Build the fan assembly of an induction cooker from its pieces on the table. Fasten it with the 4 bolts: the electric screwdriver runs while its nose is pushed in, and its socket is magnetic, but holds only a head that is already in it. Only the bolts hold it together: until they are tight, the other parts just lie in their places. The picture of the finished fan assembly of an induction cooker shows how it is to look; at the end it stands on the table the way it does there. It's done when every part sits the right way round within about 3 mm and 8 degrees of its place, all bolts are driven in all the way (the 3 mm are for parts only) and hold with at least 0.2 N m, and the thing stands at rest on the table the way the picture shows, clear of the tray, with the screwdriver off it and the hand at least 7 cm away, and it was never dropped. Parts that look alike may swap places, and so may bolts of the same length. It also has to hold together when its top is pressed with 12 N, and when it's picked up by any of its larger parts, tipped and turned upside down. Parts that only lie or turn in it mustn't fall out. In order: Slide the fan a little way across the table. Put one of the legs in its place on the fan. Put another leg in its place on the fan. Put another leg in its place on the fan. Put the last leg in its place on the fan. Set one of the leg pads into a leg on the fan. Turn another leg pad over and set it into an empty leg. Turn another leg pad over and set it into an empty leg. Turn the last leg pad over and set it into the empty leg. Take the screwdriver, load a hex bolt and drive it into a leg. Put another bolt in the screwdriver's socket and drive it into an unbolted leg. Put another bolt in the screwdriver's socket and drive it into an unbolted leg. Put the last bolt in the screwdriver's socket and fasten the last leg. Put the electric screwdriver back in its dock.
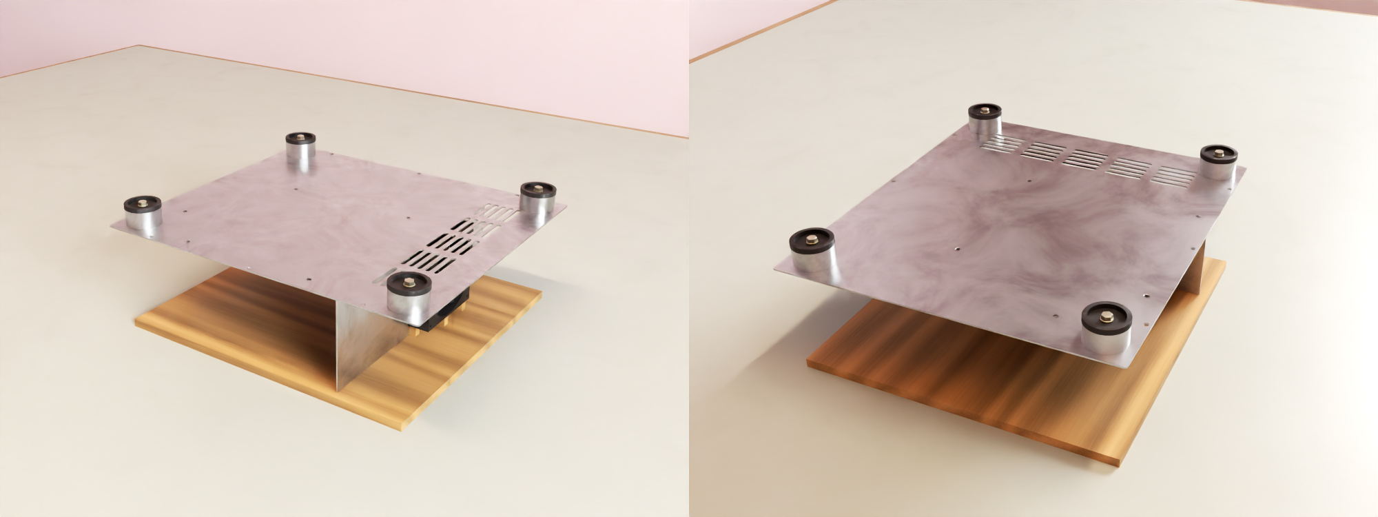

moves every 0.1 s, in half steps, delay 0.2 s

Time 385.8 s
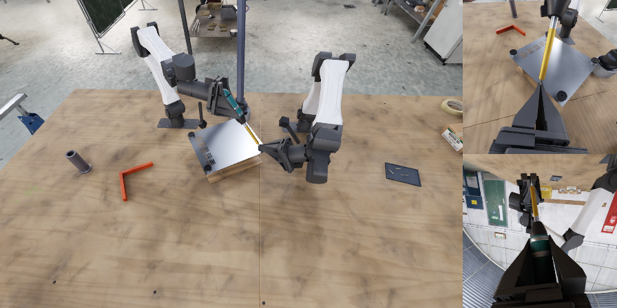C551 R504613377594513469527525593033 L519640367418549528539512591002

R504468496489500491500 L493476509491498487500
R504464498491504489500 L493476509490498483500
R504460498492506485500 L493474507490498485500
R504458496496512480500 L491474507489498487500
R504456498500518478500 L491474507491498489500
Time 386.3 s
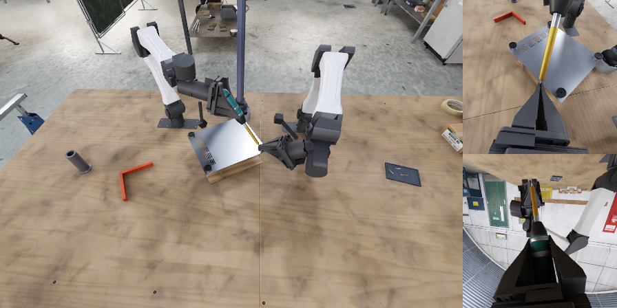C551 R504613377594513467530522593033 L519640367426563523538512592002

R504456498503522475500 L489474509493500495500
R504454498505526473500 L489474507496500500500
R504454498509528473500 L489476509
R504456498511528471500
R504458498513528470500 L489478509501504508500
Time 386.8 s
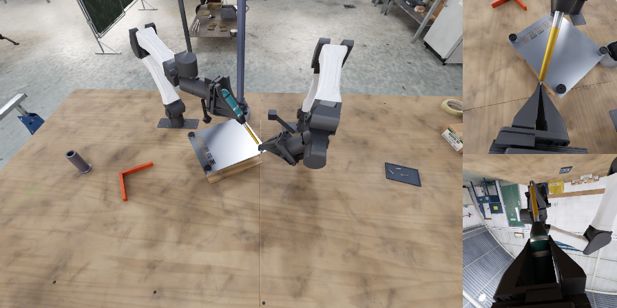C551 R504612377586509451549505587033 L519639367432571518537513592002

R504462500515530472500
R506464497515530474500
R506464497515528474500 L489482507501502508500
R506462495517528472500 L489482507
R508462497517528472500 L489484507503502510490
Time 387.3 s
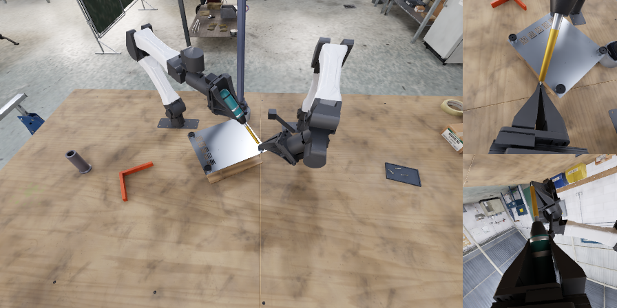C551 R503612377572510432569482570033 L520639367432571518537513592000

R508460497517528472500
R508456499517528472500
R510454499515528470500 L491486507
R500500500500500500500 L500500500500500500500
hold
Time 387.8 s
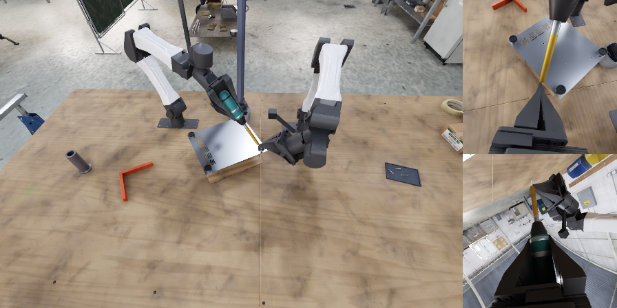C551 R503613376555518418580461545033 L519639367431570518537513592000

hold
hold
hold
hold
hold
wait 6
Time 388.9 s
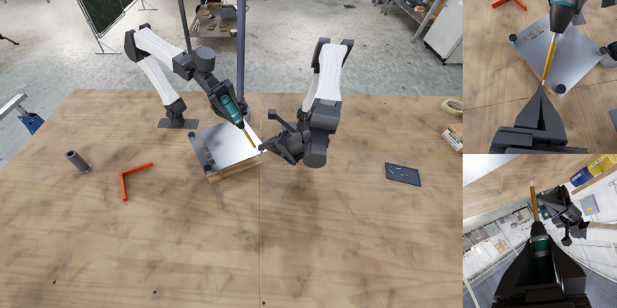C551 R502619377557523421581467549033 L520639367432571518537513592000

hold
hold
hold
hold
hold
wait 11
